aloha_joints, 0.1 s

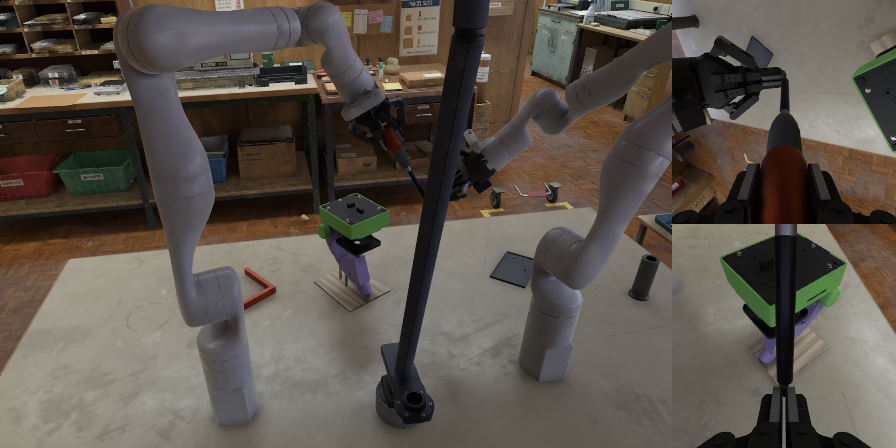R joints -77 28 -82 127 -29 42 99, 364 -175 274, 13 73 -67, 98 -18 0, 2. L joints -14 9 -65 89 -2 53 137, 380 -59 433, 23 -53 -82, 16 85 -50, 34. Camera -644 199 813, 86 -11 -50, -14 -99 -3
[-0.244, 0.163, -1.141, 1.559, -0.033, 0.924, 2.399, 0.40, -1.340, 0.483, -1.432, 2.211, -0.511, 0.726, 1.732, 0.02]

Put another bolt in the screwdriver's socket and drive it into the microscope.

[-0.243, 0.170, -1.141, 1.560, -0.034, 0.919, 2.401, 0.00, -1.341, 0.484, -1.434, 2.210, -0.513, 0.726, 1.733, 0.00]
